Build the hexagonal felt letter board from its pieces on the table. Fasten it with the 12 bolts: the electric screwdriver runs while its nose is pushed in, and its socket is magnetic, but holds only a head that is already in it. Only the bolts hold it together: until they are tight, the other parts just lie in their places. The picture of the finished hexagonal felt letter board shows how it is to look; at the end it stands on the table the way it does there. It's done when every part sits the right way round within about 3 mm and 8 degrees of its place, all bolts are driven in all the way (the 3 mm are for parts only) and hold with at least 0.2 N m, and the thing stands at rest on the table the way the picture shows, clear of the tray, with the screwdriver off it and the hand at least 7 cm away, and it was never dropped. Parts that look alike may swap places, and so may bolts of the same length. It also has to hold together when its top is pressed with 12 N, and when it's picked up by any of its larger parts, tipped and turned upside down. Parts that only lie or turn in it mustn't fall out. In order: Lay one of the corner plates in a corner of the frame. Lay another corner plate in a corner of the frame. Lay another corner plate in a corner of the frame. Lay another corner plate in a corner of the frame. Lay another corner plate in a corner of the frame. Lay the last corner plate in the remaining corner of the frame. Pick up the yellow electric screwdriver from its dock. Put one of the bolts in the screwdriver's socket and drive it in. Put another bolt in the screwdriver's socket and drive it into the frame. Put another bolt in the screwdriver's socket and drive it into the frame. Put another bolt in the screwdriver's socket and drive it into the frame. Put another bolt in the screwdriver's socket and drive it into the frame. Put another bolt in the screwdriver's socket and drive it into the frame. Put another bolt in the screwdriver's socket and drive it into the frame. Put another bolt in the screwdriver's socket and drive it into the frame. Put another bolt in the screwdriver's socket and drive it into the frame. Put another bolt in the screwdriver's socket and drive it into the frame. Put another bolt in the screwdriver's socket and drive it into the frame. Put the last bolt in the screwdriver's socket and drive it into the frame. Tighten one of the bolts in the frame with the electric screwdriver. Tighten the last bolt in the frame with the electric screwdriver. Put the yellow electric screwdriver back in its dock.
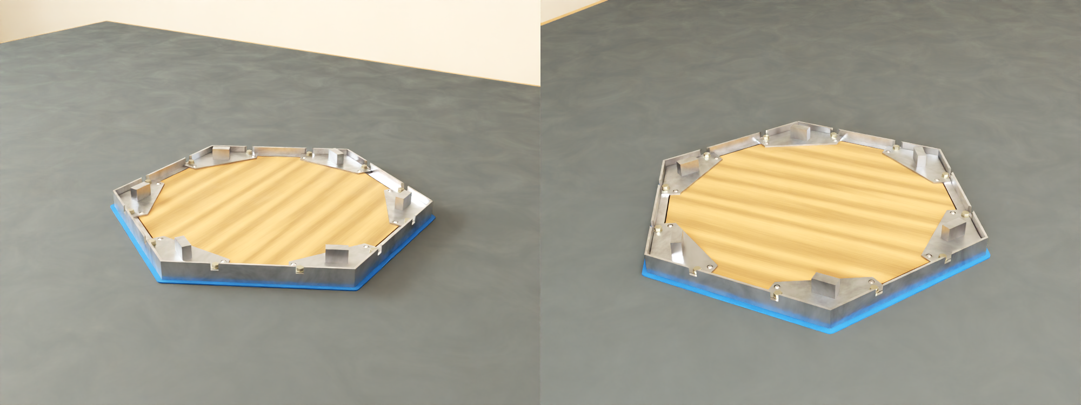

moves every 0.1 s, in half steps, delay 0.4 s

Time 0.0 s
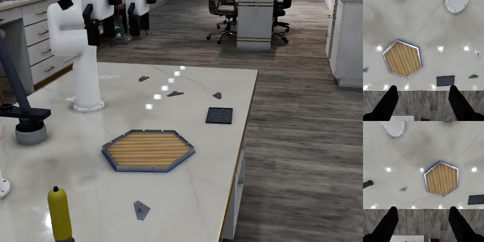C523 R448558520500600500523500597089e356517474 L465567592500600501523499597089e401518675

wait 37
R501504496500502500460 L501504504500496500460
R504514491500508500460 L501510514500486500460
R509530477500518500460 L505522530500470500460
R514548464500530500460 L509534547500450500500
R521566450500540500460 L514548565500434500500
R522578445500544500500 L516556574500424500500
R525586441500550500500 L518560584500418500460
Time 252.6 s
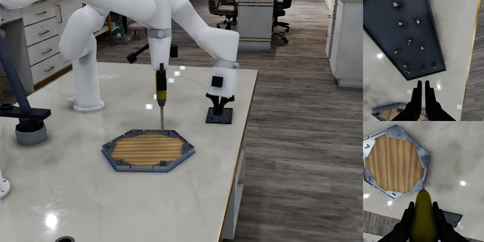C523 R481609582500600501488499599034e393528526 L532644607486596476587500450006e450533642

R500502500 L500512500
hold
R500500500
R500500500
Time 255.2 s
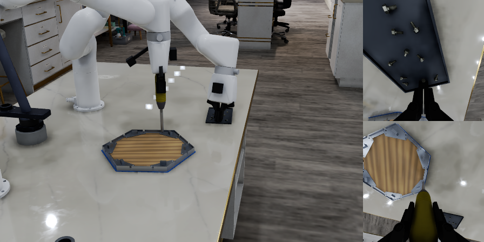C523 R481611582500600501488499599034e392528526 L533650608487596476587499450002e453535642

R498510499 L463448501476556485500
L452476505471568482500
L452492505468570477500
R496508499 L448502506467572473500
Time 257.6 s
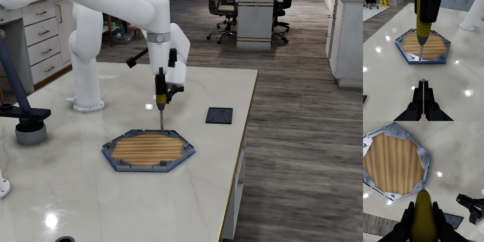C523 R481612582500600501488499599034e392528526 L484633614481554418402492518002e427519660

R498506499
R498500499498500500500
R496494499
hold
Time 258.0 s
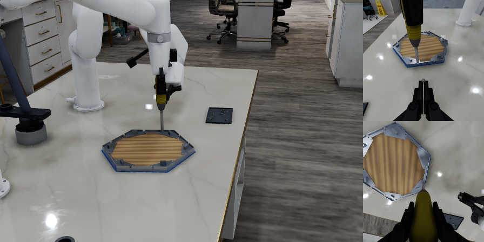C523 R481612582500600501488499599034e393529527 L482633614481552417403500523002e427519660

hold
R500498500499500502500
hold
hold
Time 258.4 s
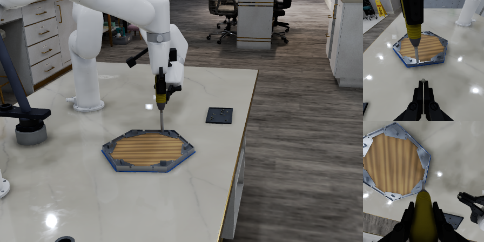C523 R481612582501600501488499599034e392528526 L482633614481552417403500523002e427519660

R500498498
hold
hold
hold
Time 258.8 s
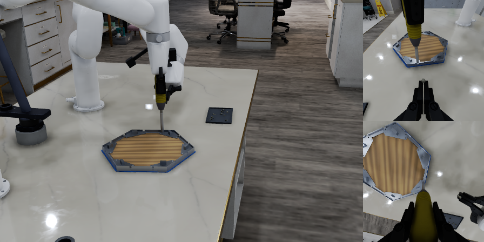C523 R481612582501600501488499599034e392528526 L482633614481552417403500523002e427519660

hold
hold
R498500500
R496506499
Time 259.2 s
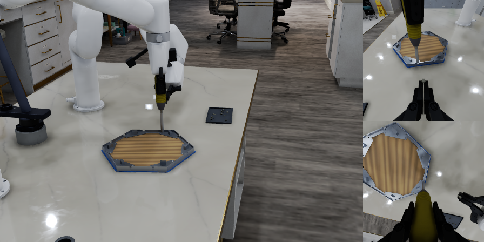C523 R481612582501600501488499599034e392528526 L482633614481552417403500523002e427519660

R496516499
R497516497
R497502497
R497492497
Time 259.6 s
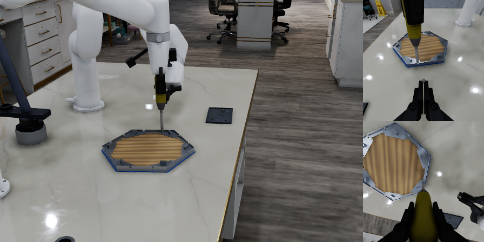C523 R481612582501600501488499599034e392528526 L482633614481552417403500523002e427519660

R495500497
R498506499
R500516498
R499518496
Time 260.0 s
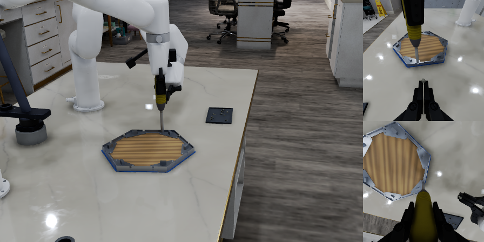C523 R481612582501600501488499599034e392528526 L482633614481552417403500523002e427519660

R500504498
R498492499499518502500
R498494499499558502500
R498496499499592502500e492504516
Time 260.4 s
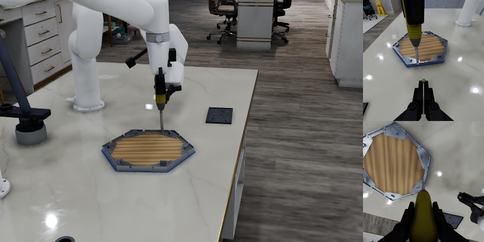C523 R481612582501600501488499599034e392528526 L482633614481552417403500523002e427519660

R500496500499608502500
R498496500499610502500
R500496500499610502500
R500496500499608502500e493510520
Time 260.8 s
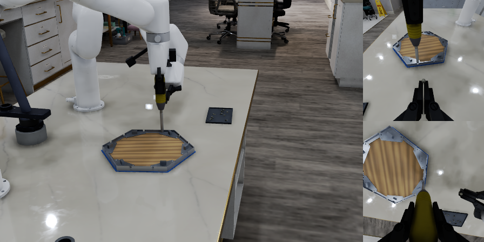C523 R481612582501600502515498599034e391528527 L482633614481552417403500523002e427519660

R498496500499610502500
R498496500499606502500
R498494500499608502500e490510519
R498494499499606502500
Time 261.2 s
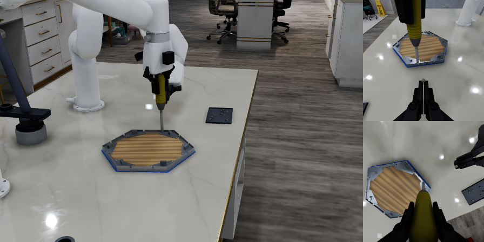C523 R481612582501600501575498566034e390529529 L482633614481552417403500523002e427519660

R496494501499608502500
R498496500499606504500e491512521
R498496500499610504500
R496496501499610504500
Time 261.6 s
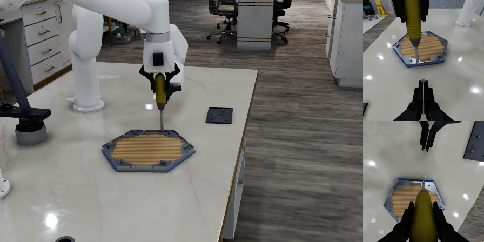C523 R481612582501600501600499490034e387530532 L482633614481552417403500523002e427519660

R498496500499606502500e489514523
R498496500499608504500
R498496500499606502500
R498496500499610502500e490518525
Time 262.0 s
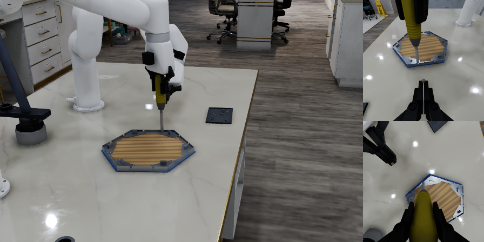C523 R481612581501600501562500421034e385532536 L482633614481552417403500523002e427519660

R500498500499608502500
R500498502499610502500
R500498502499608502500
R500498500498608500500e492524525
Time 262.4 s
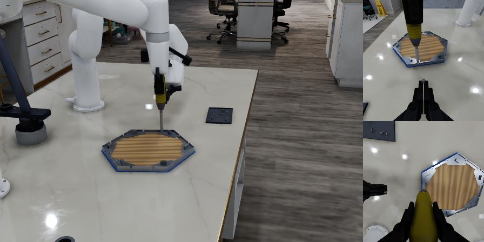C523 R481612581501600500486501401034e382535541 L482633614481552417403500523002e427519660

R498498500500608500500
R500498502500610500500
R502500501500608502500e497526521
R502500500500592502500
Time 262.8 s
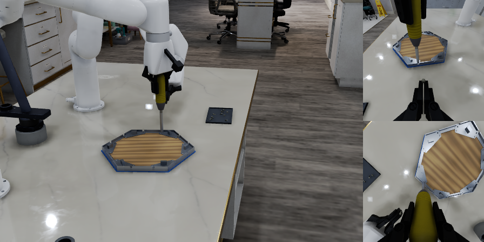C523 R481612581500600500414500449034e380540547 L482633614481552417403500523002e427519660

R498500500500550500500
R499506502
R498514500
R498516499500500502500
